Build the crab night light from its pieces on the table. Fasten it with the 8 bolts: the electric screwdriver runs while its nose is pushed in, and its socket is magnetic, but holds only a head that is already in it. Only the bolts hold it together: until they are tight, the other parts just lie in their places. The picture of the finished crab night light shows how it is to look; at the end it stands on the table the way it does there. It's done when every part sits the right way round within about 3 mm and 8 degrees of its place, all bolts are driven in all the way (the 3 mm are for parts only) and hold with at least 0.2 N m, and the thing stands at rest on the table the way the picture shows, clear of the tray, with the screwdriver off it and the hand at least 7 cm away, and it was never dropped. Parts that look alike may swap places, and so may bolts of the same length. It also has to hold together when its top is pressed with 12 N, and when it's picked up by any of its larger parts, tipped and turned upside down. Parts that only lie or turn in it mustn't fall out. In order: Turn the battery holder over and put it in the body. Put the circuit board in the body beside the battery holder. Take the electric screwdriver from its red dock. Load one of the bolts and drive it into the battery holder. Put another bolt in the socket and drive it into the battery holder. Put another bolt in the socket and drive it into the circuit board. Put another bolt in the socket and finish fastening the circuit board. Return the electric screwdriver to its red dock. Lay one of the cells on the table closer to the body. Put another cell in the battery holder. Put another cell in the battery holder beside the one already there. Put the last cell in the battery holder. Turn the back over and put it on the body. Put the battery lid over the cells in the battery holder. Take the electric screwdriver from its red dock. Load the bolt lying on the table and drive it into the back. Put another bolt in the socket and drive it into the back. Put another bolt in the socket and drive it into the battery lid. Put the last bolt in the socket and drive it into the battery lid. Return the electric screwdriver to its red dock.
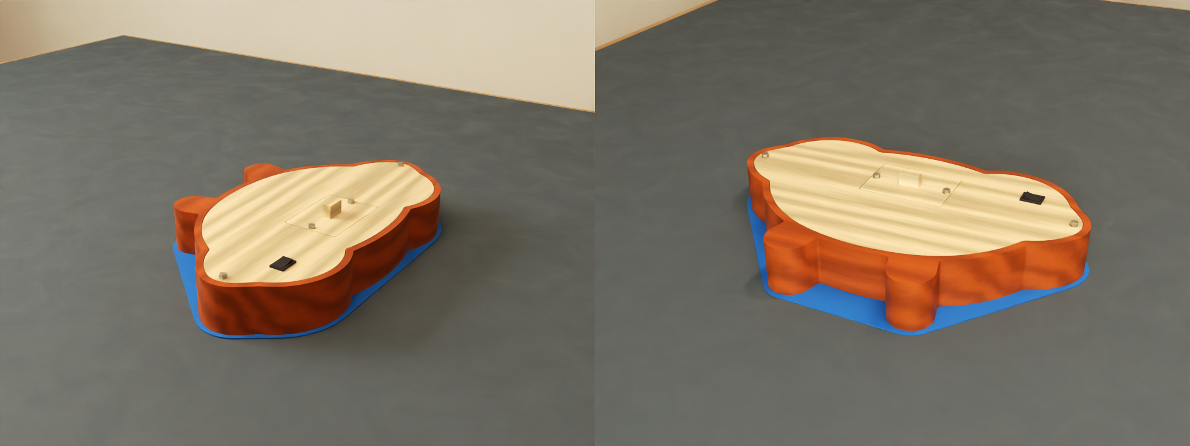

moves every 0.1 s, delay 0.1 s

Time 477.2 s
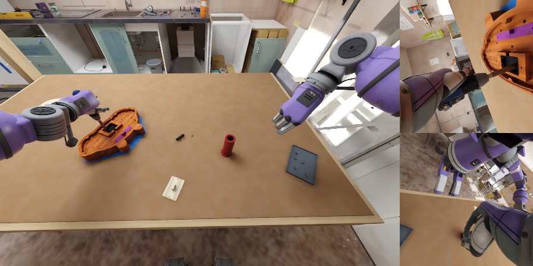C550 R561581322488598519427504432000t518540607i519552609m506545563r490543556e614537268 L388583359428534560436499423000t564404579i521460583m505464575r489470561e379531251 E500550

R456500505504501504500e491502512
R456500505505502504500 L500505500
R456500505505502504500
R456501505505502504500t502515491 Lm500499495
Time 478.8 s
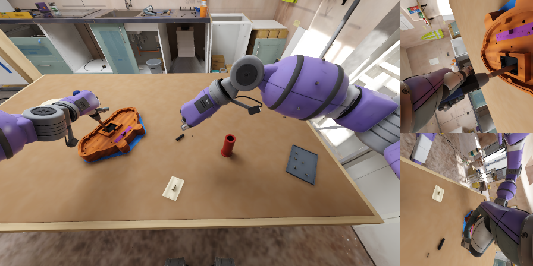C550 R493581329471583547420506441000t518540607i519552609m506545563r490543556e590545290 L388583359428534560436499423000t564404579i521460583m505464575r489471561e379531251 E500550

hold
hold
hold
hold
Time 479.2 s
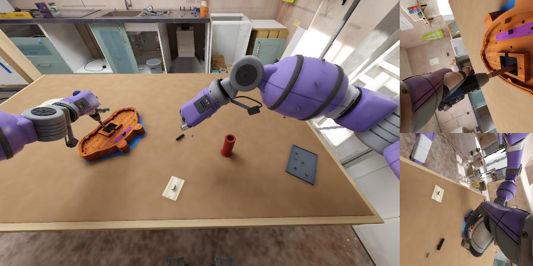C550 R493581329471583547420506441000t518540607i519552609m506545563r490543556e590545290 L388584359428534560436499423000t564404579i521460583m505464575r489471561e379531251 E500550

L500505499
hold
hold
Li501500494m500499495r500497495
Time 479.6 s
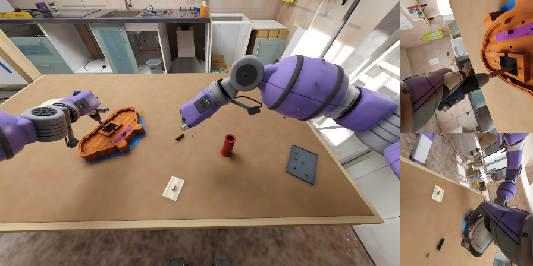C550 R493581329471583547420506441000t518540607i519552609m506545563r490543556e590545290 L388584358428535560436499423000t563403578i521461582m505465574r489471559e379531251 E500550

Lm500499494
hold
Rt502514491
hold
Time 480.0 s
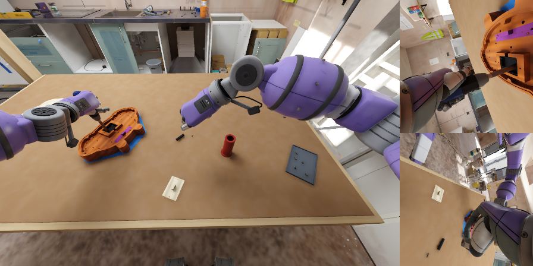C550 R493581329471583547420506441000t518540607i519552609m506545563r490543556e590545290 L388584359428534560436499423000t564403578i521461582m505465574r489471559e379531251 E500550

hold
hold
hold
Li500500494
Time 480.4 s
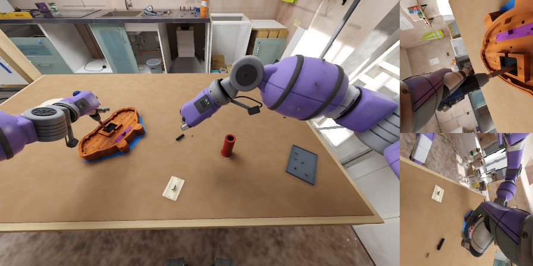C550 R493581329471583547420506441000t518540607i519552609m506545563r490543556e590545290 L388584359428534560436499423000t564403578i521461582m505465574r489471559e379531251 E500550

hold
hold
hold
hold
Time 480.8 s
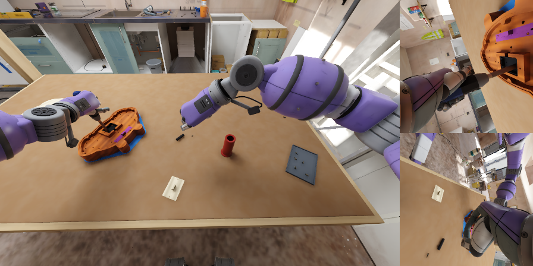C550 R493581329471583547420506441000t518540607i519552609m506545563r490543556e590545290 L388584359428535560436499423000t564403578i521461582m505465574r489471559e379531251 E500550

hold
hold
L499502499
L499495499
L501488499
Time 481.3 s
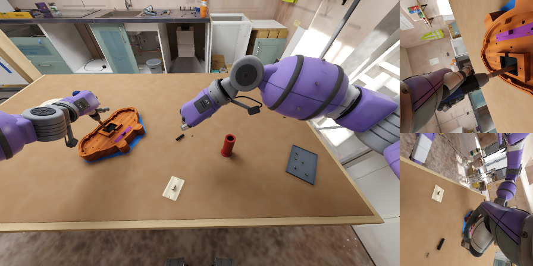C550 R493581329471583547420506441000t518540607i519552609m506545563r490543556e590545290 L388583358428535560436499423000t564403578i521461582m505465574r489471559e379531251 E500550

L505482500
L512478501500501500500
L522477503499503498500
L531479505498506495500e502489506
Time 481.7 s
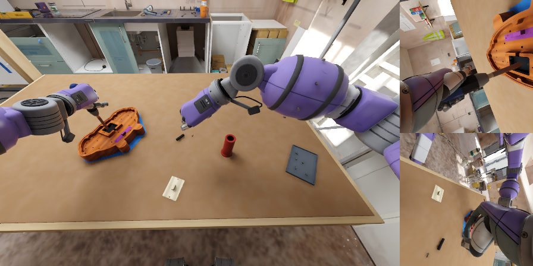C550 R493581329471583547420506441000t518540607i519552609m506545563r490543556e590545290 L392576359429534561435499424000t564404578i521461582m505465574r489471559e378529249 E500550

L539484506496509492500
L542489506495511489500
R500501500 L542492506494512488500
L543490506495513489500
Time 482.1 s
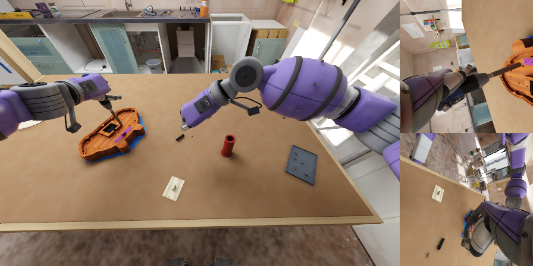C550 R496579328471583547420506441000t518540607i519552609m506545563r490543556e593543289 L412569361443546568425504434000t564404578i521461582m505465574r489471559e383524252 E500550

Rt502514492 L541490506495512489500e507487513
L542490507494513488500
L541491506494512489500
Ri504484486 L543492505495513489500
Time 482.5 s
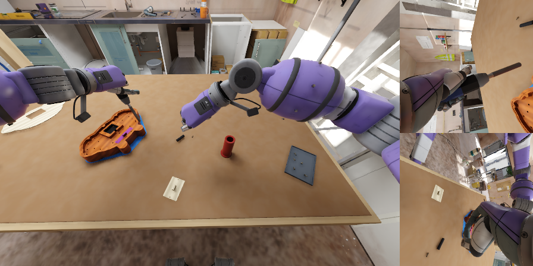C550 R496581328471583547420506441000t518540607i519552609m506545563r490543556e593543290 L431566364464559572415513448000t564404578i521461582m505465574r489471559e386520258 E500550

L541490506495513489500
L541490507494512488500
L542490508494512488500
L544491508495513489500
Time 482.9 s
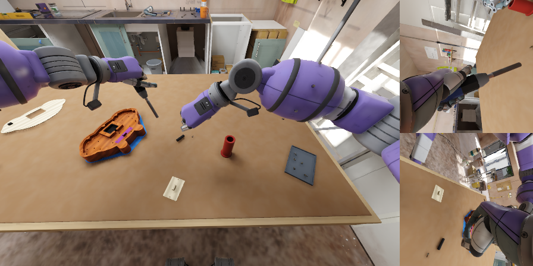C550 R496581328471583547420506441000t518540607i519552609m506545563r490543556e593544289 L451563367489569572410524463000t564404578i521461582m505465574r489471559e391514266 E500550

L542491507495512489500
L542492506495512489500e535473524
L541492507495512489500e532486522
L539494506494512490500e527497521
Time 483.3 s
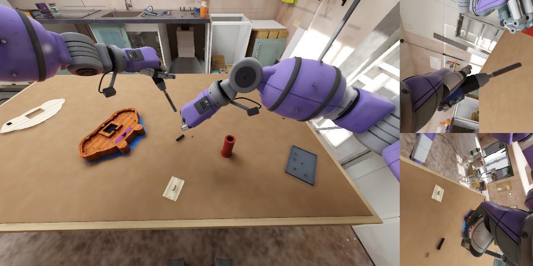C550 R496580328471583547420506441000t518540607i519552609m506545563r490543556e593543289 L470559370513573567410537478000t564404578i521461582m505465575r489471559e404501276 E500550

L531494504496509492500r500497495
L523501500497506495500
L516505496498503497500e500512506
L511508493r500497495
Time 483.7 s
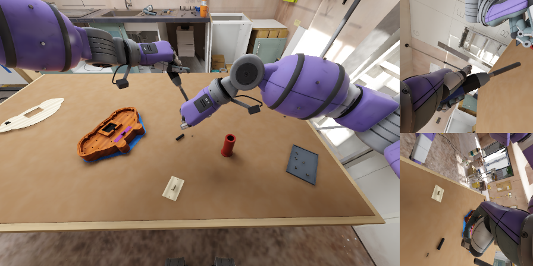C550 R493580328471583547420506441000t518540607i519552609m506545563r490543556e590544290 L480558371528575560411544486000t565404578i521461582m505465575r489472557e409501283 E500550

L507510491500501499500
L505508492
L503504496
hold
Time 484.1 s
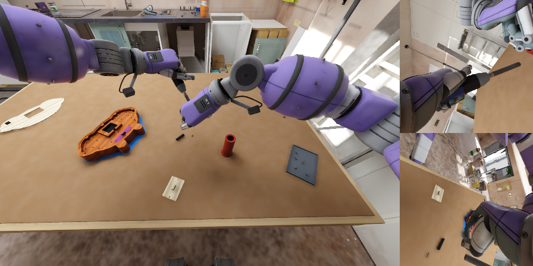C550 R493581329471583547420506441000t518540607i519552609m506545563r490543556e590545290 L483562368530574560412546487000t565404578i521461582m505465574r489472556e406508284 E500550

L500500499
L500500499
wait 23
Ri504483485
hold
hold
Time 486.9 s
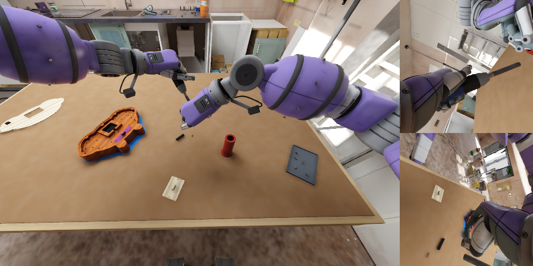C550 R493581329471583547420506441000t518540607i519552609m506545563r490543556e590545290 L483562368530574560412546487000t565404578i521461582m505465574r489472556e406508284 E500550

hold
hold
hold
hold
hold
Rt501513493
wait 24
R502501503
R505504508
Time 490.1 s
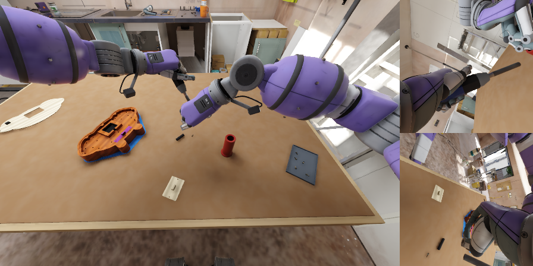C550 R493581329471583547420506441000t518540607i519552609m506545563r490543556e590545290 L483562368530574560412546487000t565404578i521461582m505465574r489472556e406508284 E500550

R508506513
R509507516e500500499
R508507516
R507506514
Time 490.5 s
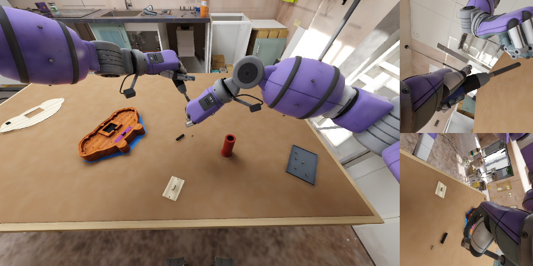C550 R496583335471583547420506441000t518540607i519552609m506545563r490543556e590546290 L483563368530574560412546488000t565404578i521461582m505465574r489472556e406508284 E500550

R504503510
R501499506
R499497502
hold
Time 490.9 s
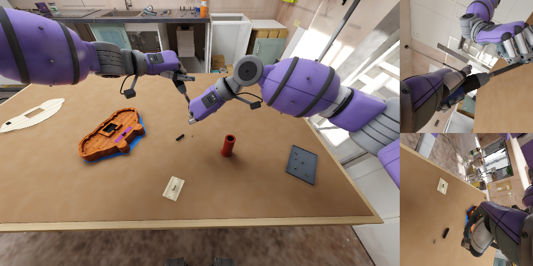C550 R498585338471583547420506441000t518540607i519552609m506545563r490543556e589547290 L483563368530574560412546487000t565404578i521461582m505465574r489472556e406509284 E500550

hold
hold
hold
Ri504483484
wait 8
R500499500
hold
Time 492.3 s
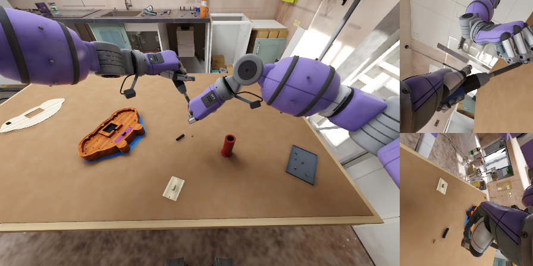C550 R501582338471583547420506441000t518540607i519552609m506545563r490543556e592544290 L486561368530574560412546487000t565404578i521461582m505465574r489472556e409507283 E500550

R499499500
R499499500
hold
R500499500t501513494
R500499500
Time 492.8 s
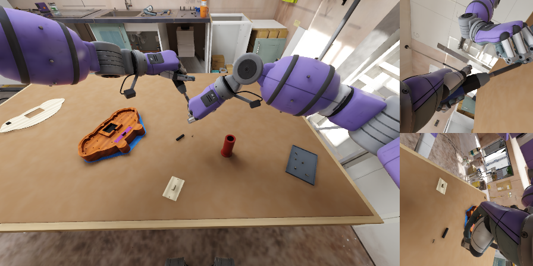C550 R501582338471583547420506441000t518540607i519552609m506545563r490543556e592544290 L486561368530574560412546487000t565404578i521461582m505465574r489472556e409507283 E500550

R500499500
R500499500
R500498500
hold
R500499501
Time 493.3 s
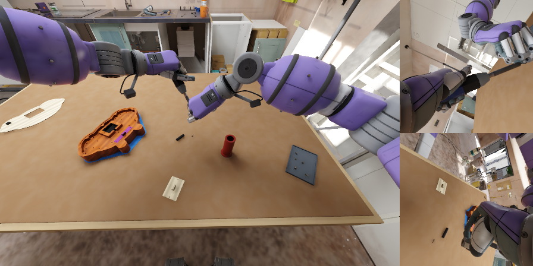C550 R497583339471583547420506441000t518540607i519552609m506545563r490543556e588546291 L483563368530574560412546487000t565404578i521461582m505465574r489472556e406509284 E500550

R500500500
hold
hold
hold
L500499500
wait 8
R500500500502502499500
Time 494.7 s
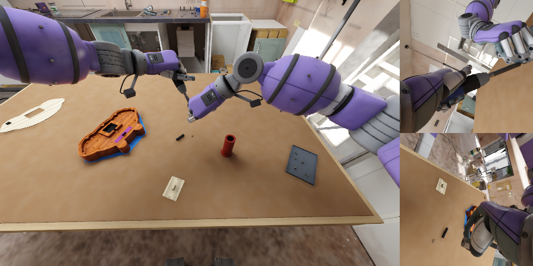C550 R501581338471583547420506441000t518540607i519552609m506545563r490543556e592544290 L486561368530574560412546487000t565404578i521461582m505465574r489472556e410506283 E500550

R499499499504505497500
R499499499505508495500
R498500499505508494500
R498500499506508494500
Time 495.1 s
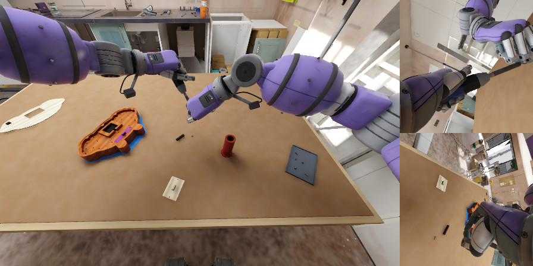C550 R497583339478582553416512447000t518540607i519552609m506545563r490543556e589544291 L483563368530574560412546487000t565404578i521461582m505465574r489472556e406508284 E500550

R499499499506509494500
R500499500506509494500
R499500500506508494500
R499500499505508494500
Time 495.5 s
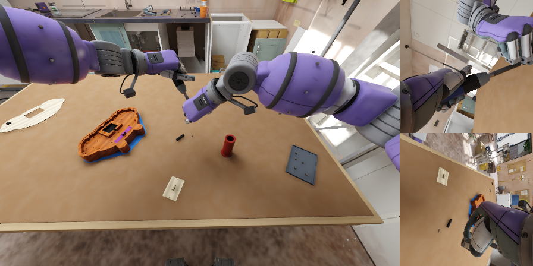C550 R501581338491579561412523458000t518540607i519552609m506545563r490543556e592539291 L486561368530574560412546487000t565404578i521461582m505465574r489472556e410506283 E500550

R499500499505509493500t501512494
R499501499506509493500
R499500499506508494500
R499500499504506495500
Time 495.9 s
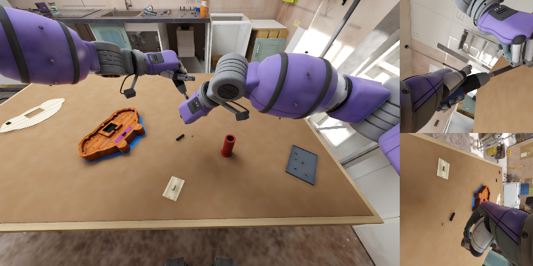C550 R501581339509572568410536474000t518540607i519552609m506545563r490543556e588537294 L486561368530574560412546487000t565404578i521461582m505465574r489472556e410506283 E500550

hold
R500500500501501500500
hold
hold
